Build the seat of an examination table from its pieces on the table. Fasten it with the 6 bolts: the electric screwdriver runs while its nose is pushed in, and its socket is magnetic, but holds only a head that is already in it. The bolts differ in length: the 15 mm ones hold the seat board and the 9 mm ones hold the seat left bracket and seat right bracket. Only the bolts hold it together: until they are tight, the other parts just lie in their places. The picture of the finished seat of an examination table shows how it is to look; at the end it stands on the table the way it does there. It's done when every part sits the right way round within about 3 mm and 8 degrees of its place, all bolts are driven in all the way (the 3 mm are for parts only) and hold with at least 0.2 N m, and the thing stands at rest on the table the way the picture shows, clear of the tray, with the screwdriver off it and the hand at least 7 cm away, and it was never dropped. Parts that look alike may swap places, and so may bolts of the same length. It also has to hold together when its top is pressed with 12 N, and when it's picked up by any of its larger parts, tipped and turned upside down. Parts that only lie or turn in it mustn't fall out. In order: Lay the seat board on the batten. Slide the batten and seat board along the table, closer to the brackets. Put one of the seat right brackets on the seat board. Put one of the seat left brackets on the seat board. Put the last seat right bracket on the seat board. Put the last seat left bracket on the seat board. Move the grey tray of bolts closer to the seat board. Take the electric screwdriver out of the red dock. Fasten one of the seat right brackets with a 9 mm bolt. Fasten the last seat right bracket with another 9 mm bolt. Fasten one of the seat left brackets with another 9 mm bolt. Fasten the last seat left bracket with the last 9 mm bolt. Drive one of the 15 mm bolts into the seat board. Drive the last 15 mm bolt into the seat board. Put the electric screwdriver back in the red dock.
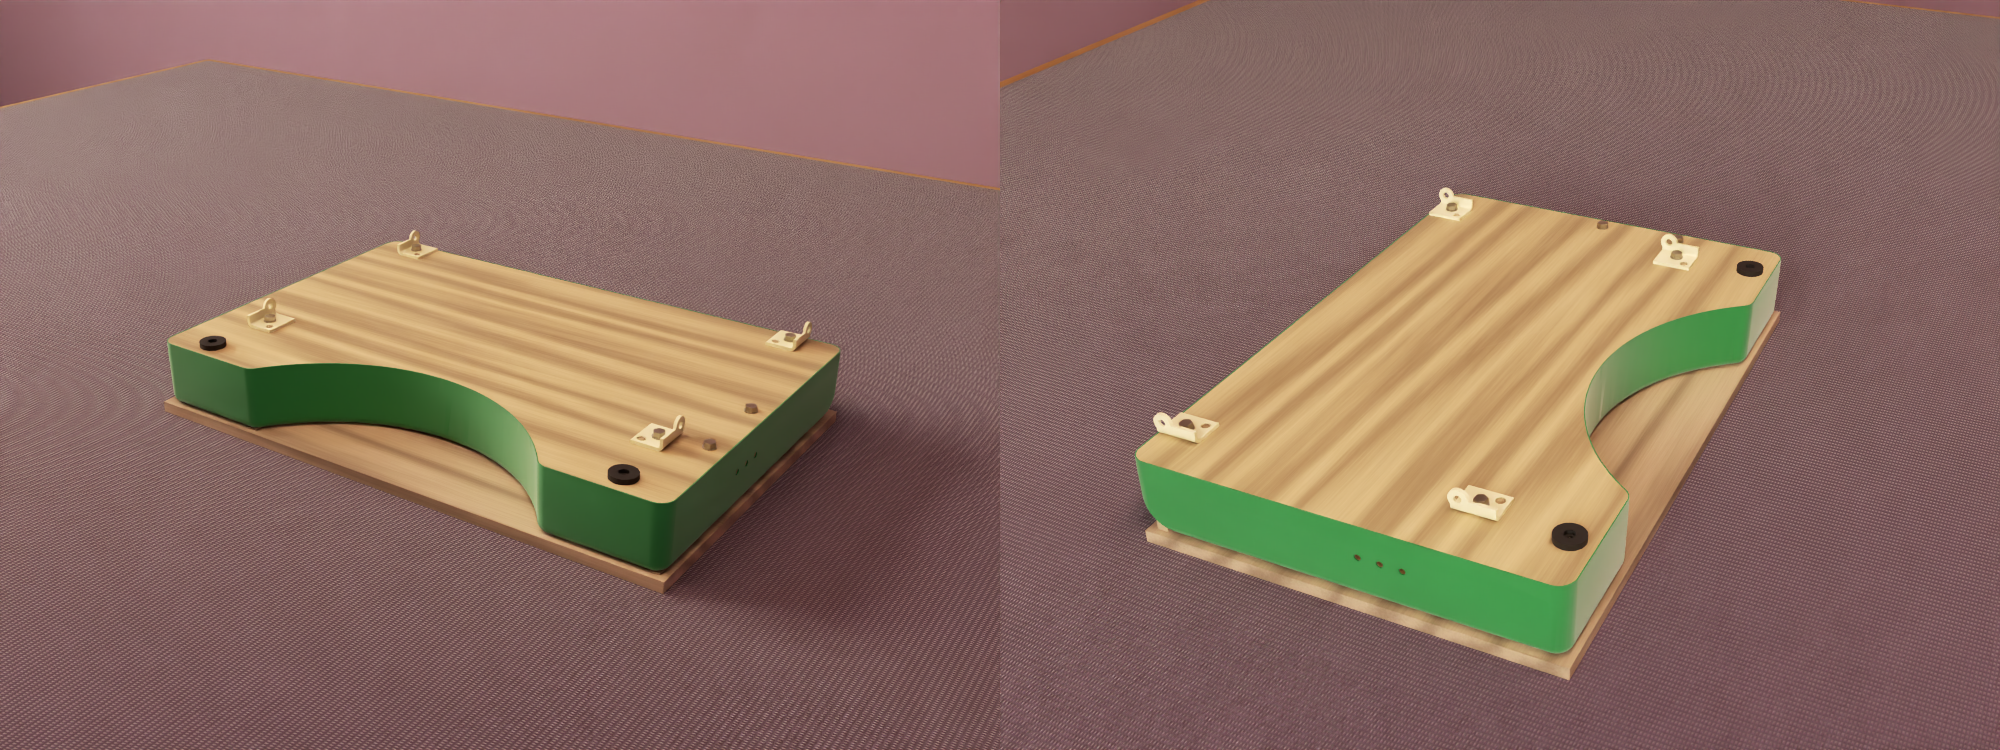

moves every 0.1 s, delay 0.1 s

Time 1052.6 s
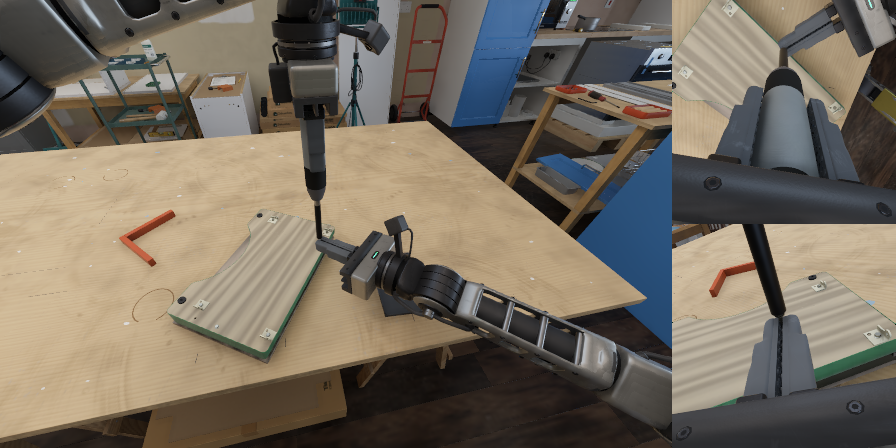C542 R491588335417512554554500584001e597581266 L492546335501600500516500401032e428510304 E504542

L500500499500519500500
L500500500499519500500
L500499500499519500500
L500499499500519500500
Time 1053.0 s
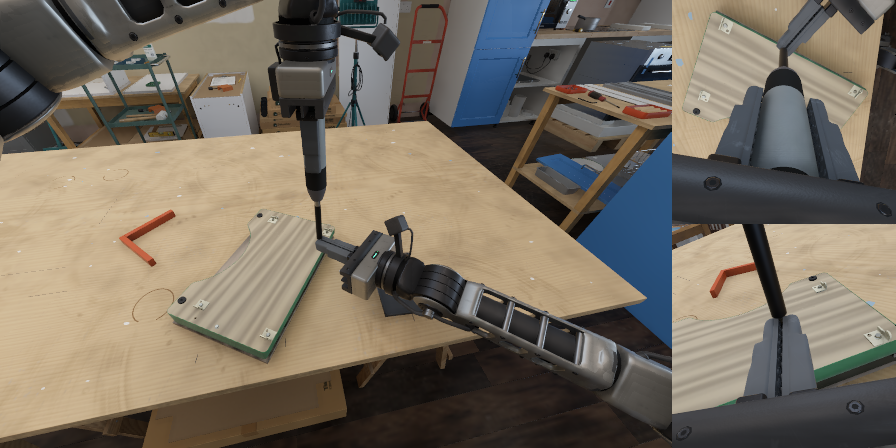C542 R491587335417512554554500584001e598581266 L492546334501600500487500401032e429511304 E504542

L500499499500519500500
L500500499500519500500
L500500499500512500500
L500500500500501500500
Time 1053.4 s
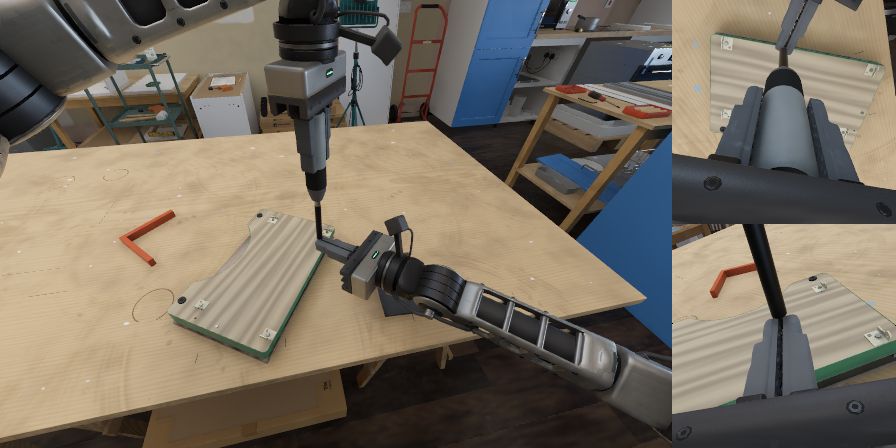C542 R491587335417512554554500584002e597581266 L492546334501600500459500409032e429512305 E504542

L500500500499494500500
L500500500499493500500
L500500499500495500500
hold
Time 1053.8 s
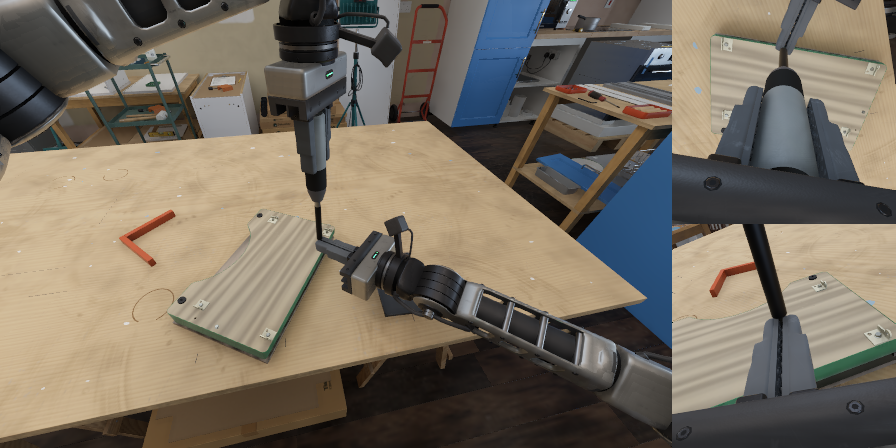C542 R491588335417512554554500584001e597581266 L492546334501600500462500407032e429512305 E504542

hold
hold
Le503510503
hold
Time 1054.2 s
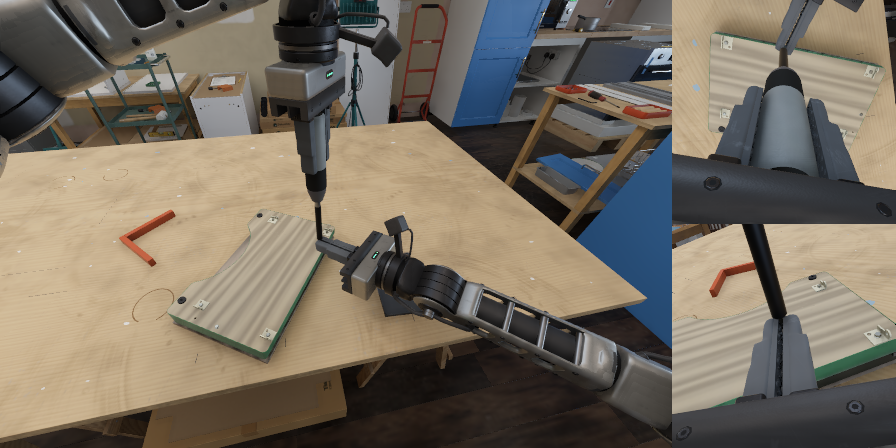C542 R491588335417512554554500584002e598581266 L492546334501600500464501407032e429512305 E504542

hold
hold
hold
R500500500500500500515
R500500500500500500509
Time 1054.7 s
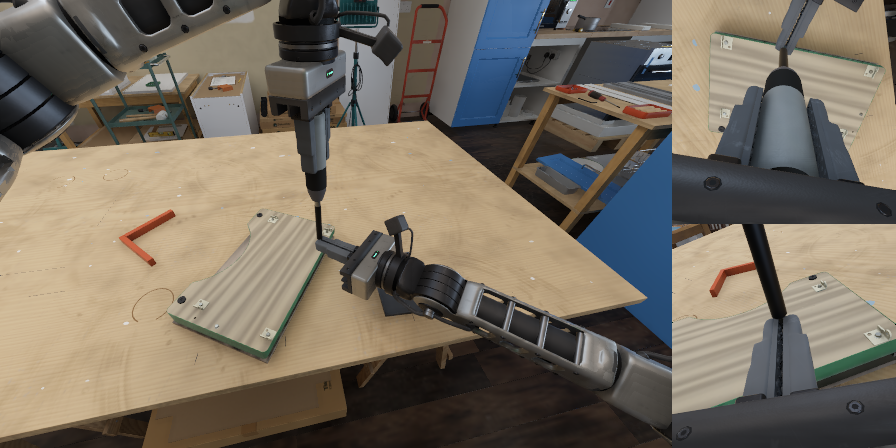C542 R491587335417512554554500584002e598581266 L492546334501600500464501407032e429514305 E504542

L500499500e499495499
hold
hold
hold
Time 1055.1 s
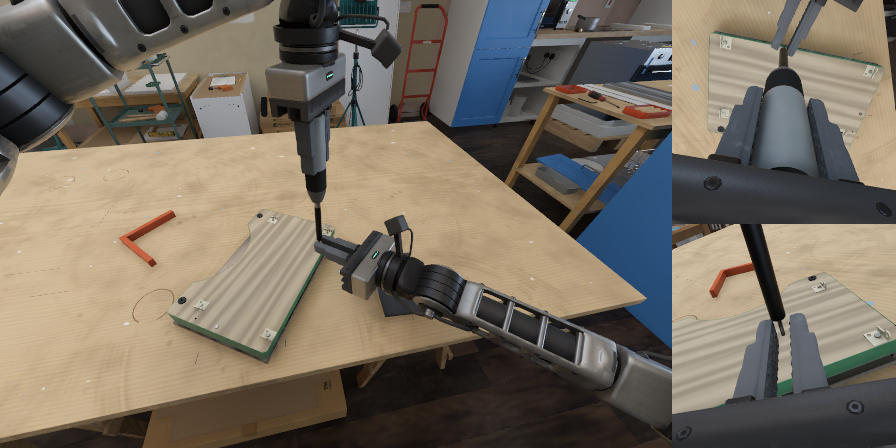C542 R491588335417512554554500584011e597581266 L492547334501600500464500407032e429514305 E504542

L500496500
L500488500e501487496
L500482500e502479494
L500481500e502478493
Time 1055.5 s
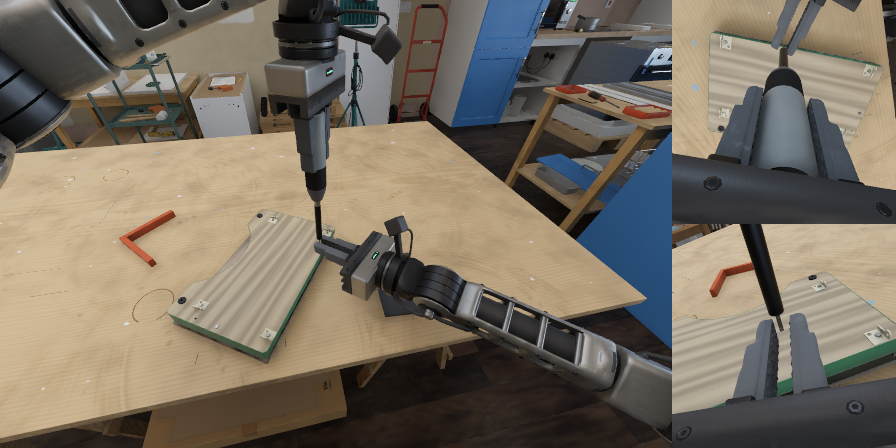C542 R491588335417512554554500584011e598581266 L492545334501600500464500407032e429511305 E504542

L500485500e502482494
L500492500
L500497500
hold
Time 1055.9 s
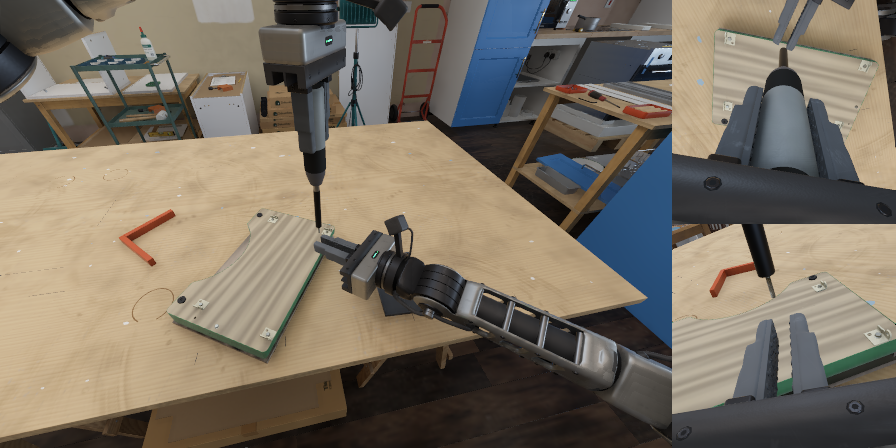C542 R491587335417512554554500584011e598581267 L492539334501600500464500407032e430504302 E504542

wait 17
R503499498 L497500498500498500500
R509499494498500497500e507498493 L491501495500493500500e489493495
R510498494493501492500 L482503491500487500500e479490491
R504496498485501485500 L472505487500481500500
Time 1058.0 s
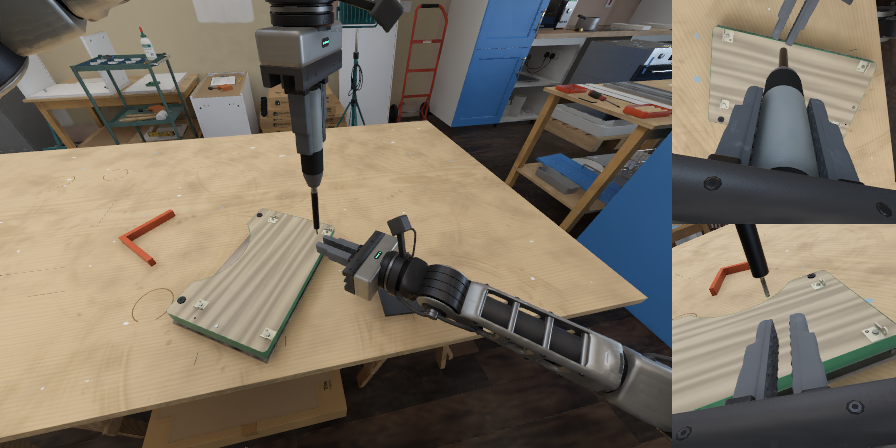C542 R493587334417514554554500584011e599581265 L490539333501600500468500405032e428503301 E504542

R499494504478502478504 L464508484500475500500
R497494505476502475500 L459510481499471500500
R498495505476503474500 L456511479499470500500
R498495504476504473500 L455511479500470500500
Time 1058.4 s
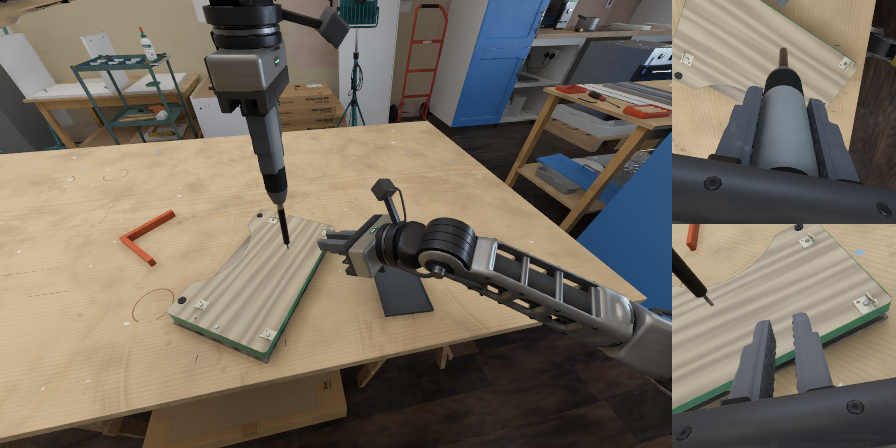C542 R493585335428551547558507582015e597571278 L476543326501600500503500400032e412504295 E504542

R497493504477504473500 L456510479500469500500e459506471
R498492504478505472500 L456509479499469501500
R499492504478506472503 L457509478499469501500
R500490503479506473500 L457510478500469500500
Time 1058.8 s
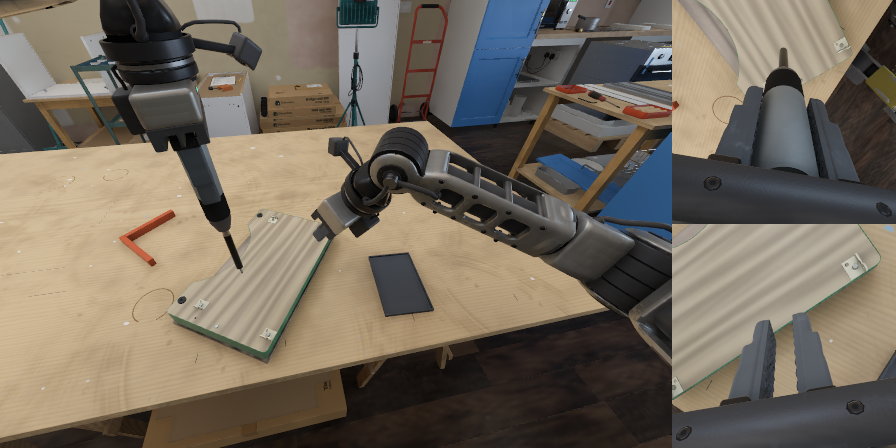C542 R492583337459587527566508575015e579554296 L457548317501600501547500412032e394507283 E504542

R500490502482505475500 L461511480500471500500
R500491502487504480496 L467514484500476500500
R501495501491503487500 L476516489499483500500
R502498501496502494500 L488516494499492500500
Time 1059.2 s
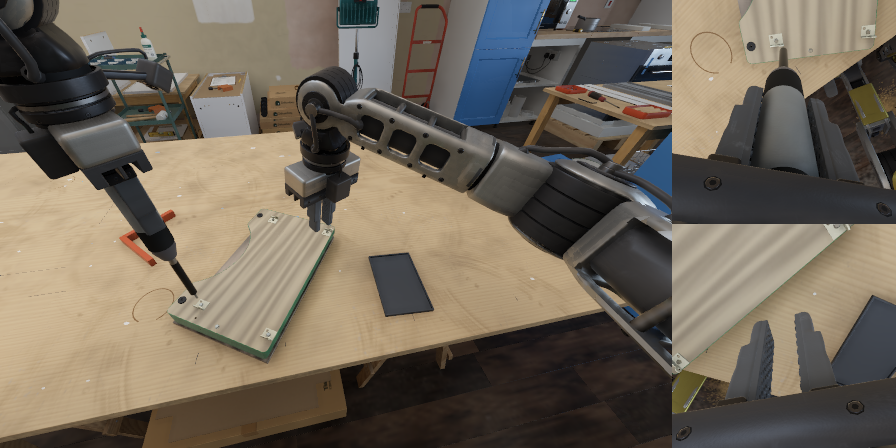C542 R492578338495600504573501568015e557540303 L440554308501600501579500439032e381515268 E504542

L497513497
R500500500 L500506499500499501500
L500501500
hold
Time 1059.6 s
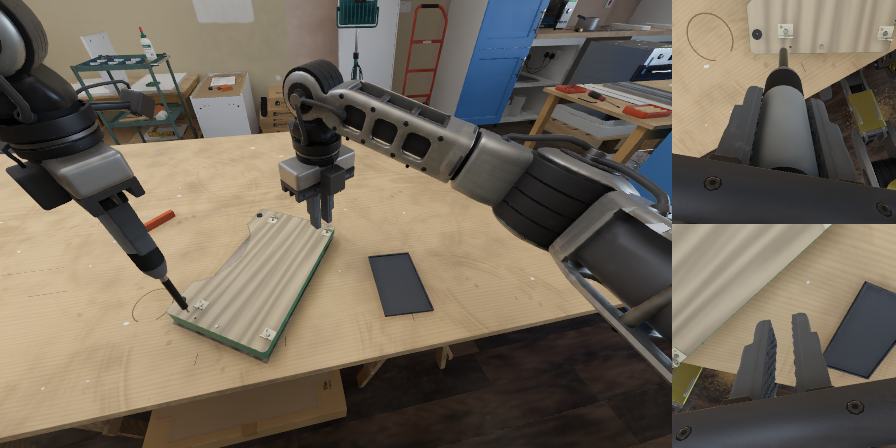C542 R492578338500600500574500567014e553538303 L437559306500600501584500446032e379518265 E504542

hold
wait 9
L501499500
L503501498
L506503497
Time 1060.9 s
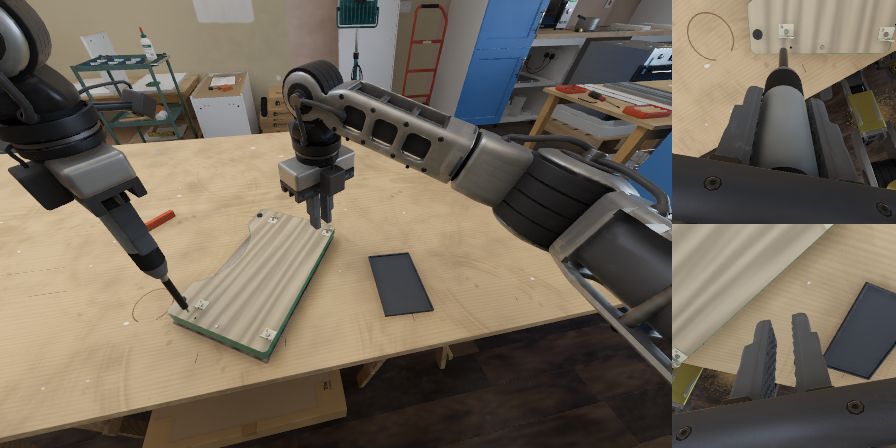C542 R492578338500600500574500567014e553538303 L437559307500600501584500446032e379518265 E504542

L506503497
L505502497
L503502498
L501503500
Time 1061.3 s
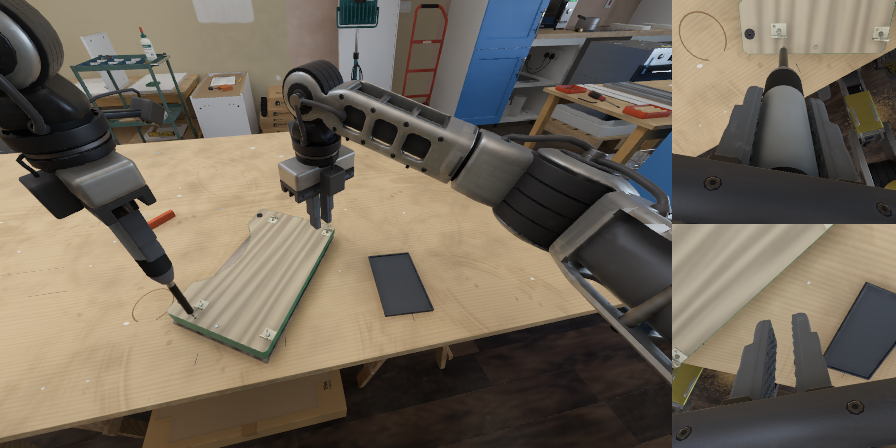C542 R492578338500600500574500567014e553538303 L439561305500600501584500446032e379518266 E504542

L500503501
L500502500
L500501500
hold
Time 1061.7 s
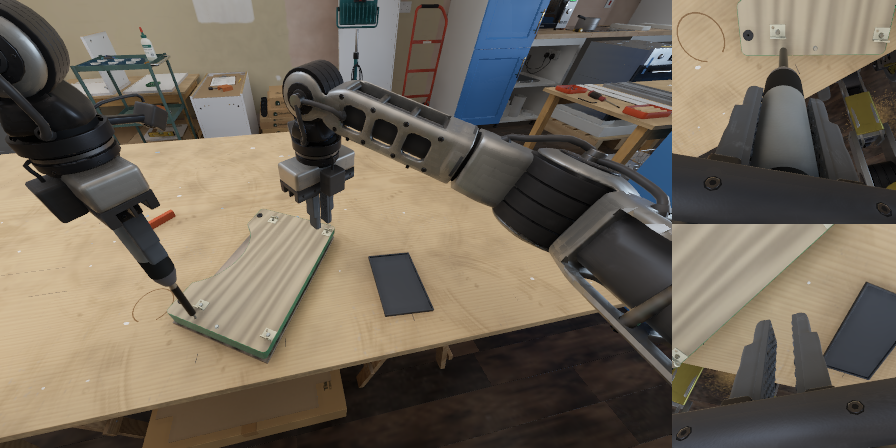C542 R492578338500600500574500567014e553538303 L440562305500600501584500446032e379518267 E504542

hold
hold
hold
hold
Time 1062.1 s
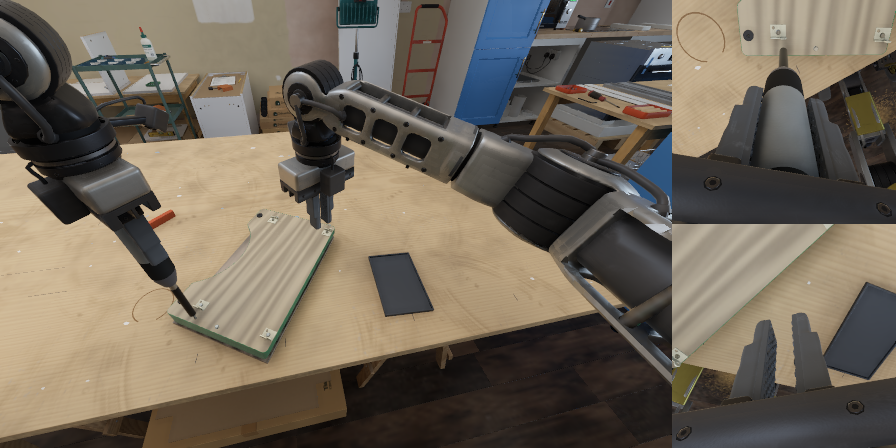C542 R492578338500600500574500567014e553538303 L439563305500600500584500446032e379518267 E504542

L500499501
L500499502
L500500501
L500500499
L500500497
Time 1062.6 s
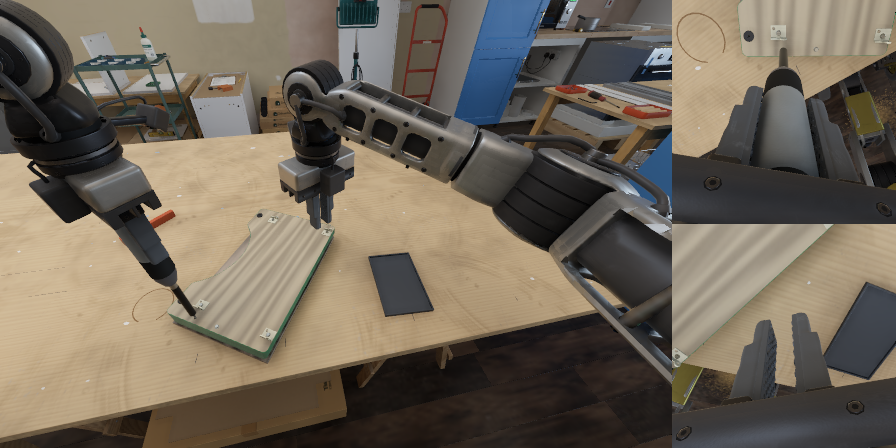C542 R492578338500600500574500567014e553538303 L439563306500600500584500446032e379518267 E504542

hold
L500500499
L501500501
L502500502
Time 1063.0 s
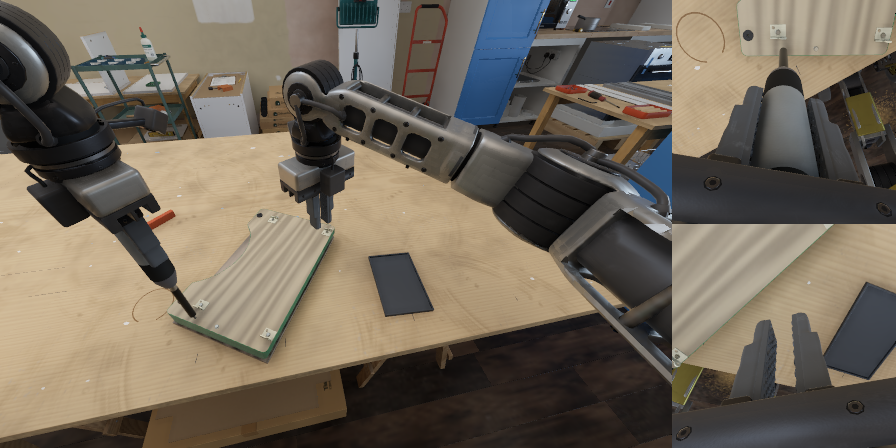C542 R492578338500600500574500567014e553538303 L439563305500600501584500446032e379519266 E504542

hold
L500500500
L499500500
L498500500
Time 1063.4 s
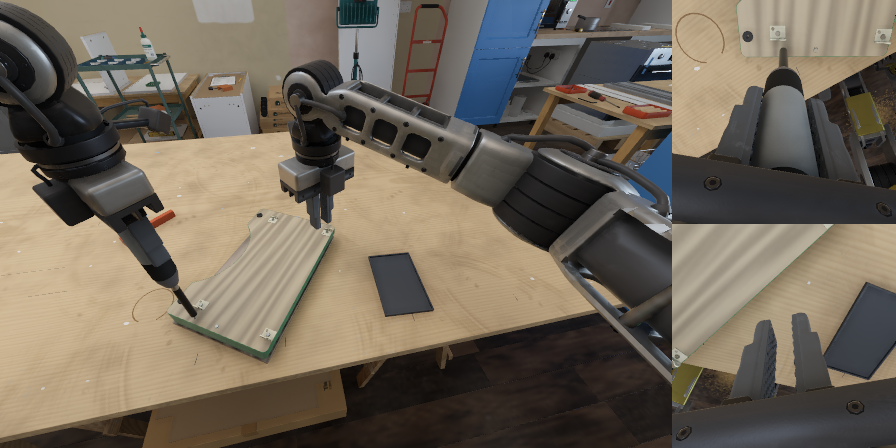C542 R492578338500600500574500567014e553538303 L440564306500600500584500446032e379518267 E504542

hold
L500500499
L501500499
hold
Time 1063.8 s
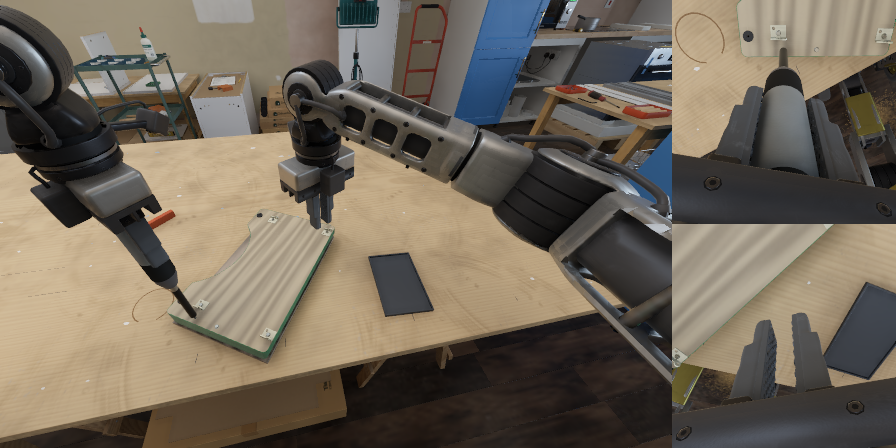C542 R492578338500600500574500567014e553538303 L439564305500600501584500446032e379519266 E504542

hold
hold
hold
Le500526508
hold
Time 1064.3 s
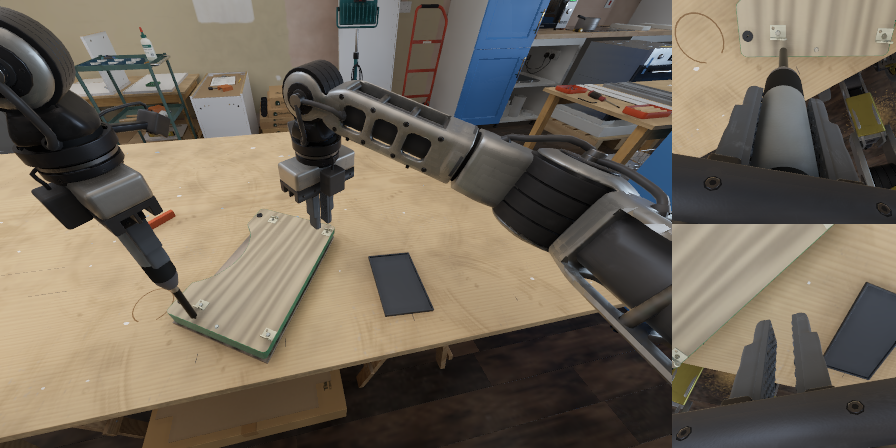C542 R492578338500600500574500567014e553538303 L440564305500600501584500445032e379522268 E504542

L500500500500500499500
hold
hold
hold
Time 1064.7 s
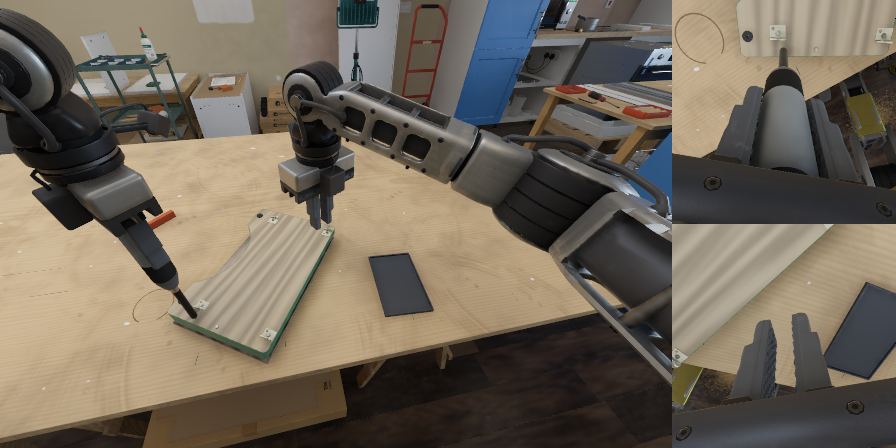C542 R492578338500600500574500567014e554538303 L439564305500600501584500445032e379526268 E504542

hold
hold
hold
hold
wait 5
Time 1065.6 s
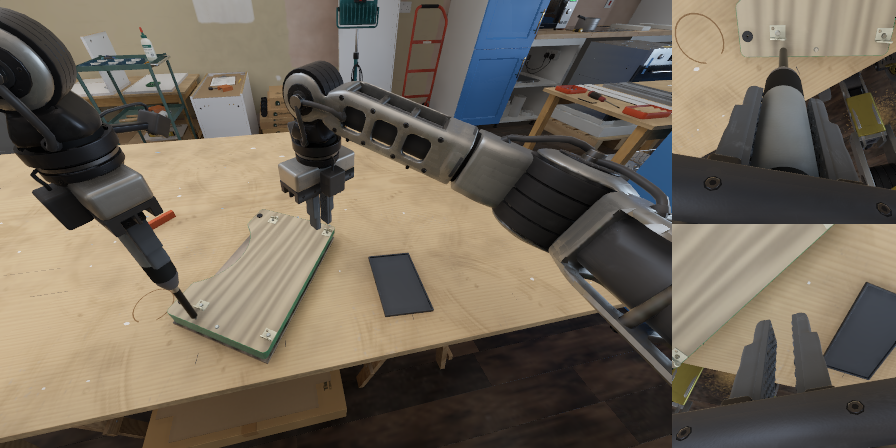C542 R492578338500600500574500567014e554538303 L440564305500600501584500445032e379526268 E504542

hold
hold
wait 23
L500500500
L500501500
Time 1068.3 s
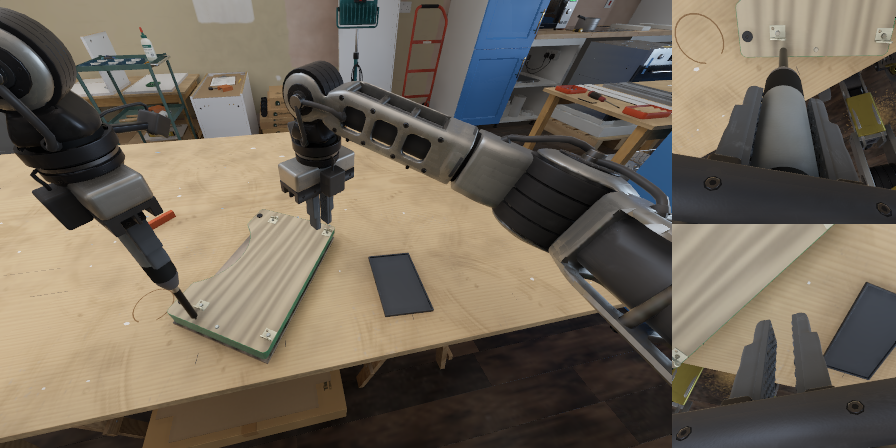C542 R492578338500600500574500567014e554538303 L440564305500600501584500445032e379526268 E504542

hold
L501501500
hold
hold
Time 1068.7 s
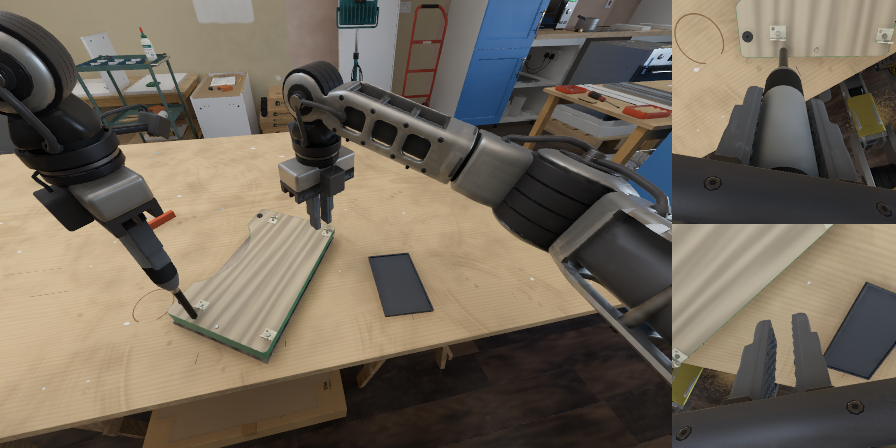C542 R492578338500600500574500567014e553538303 L439565305500600501584500445032e379526268 E504542

hold
hold
hold
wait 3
Le501512502
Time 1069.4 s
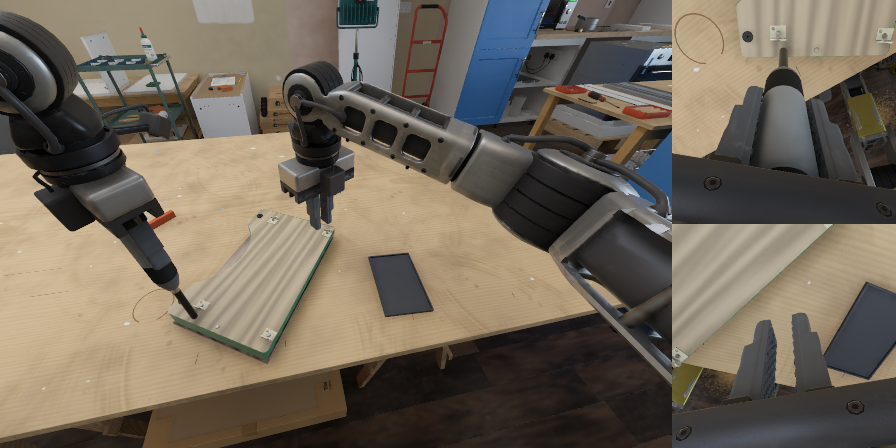C542 R492578338500600500574500567014e553538303 L440565305500600501584500445032e379526269 E504542

hold
hold
hold
hold
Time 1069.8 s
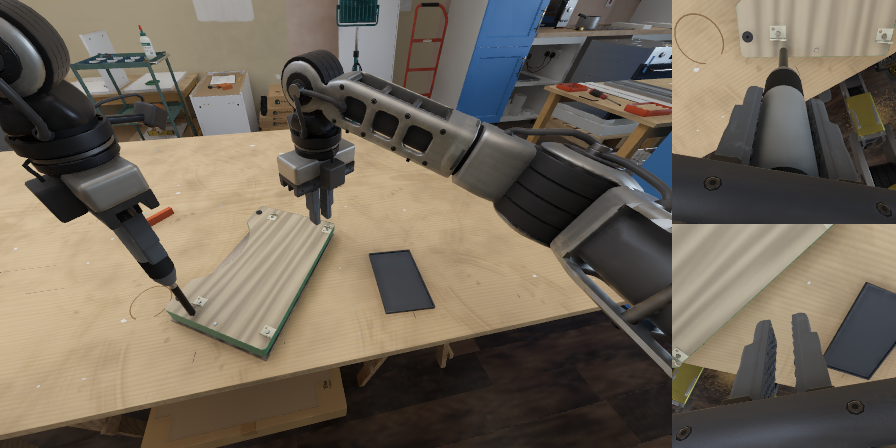C542 R492575338500600500574500567014e553537303 L440562305500600501584500445032e380526269 E504542

hold
hold
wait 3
L500504500
L500507500
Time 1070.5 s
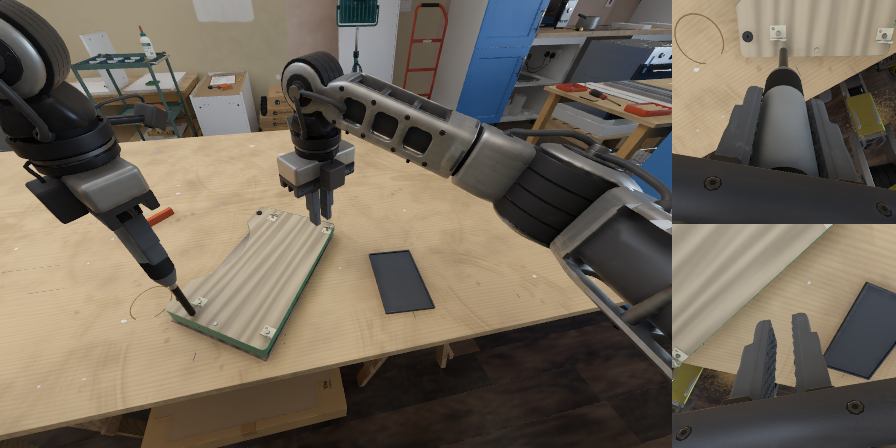C542 R492576338500600500574500567014e553537303 L440562305500600501584500445032e380526269 E504542

L500506500
L500505501
hold
hold
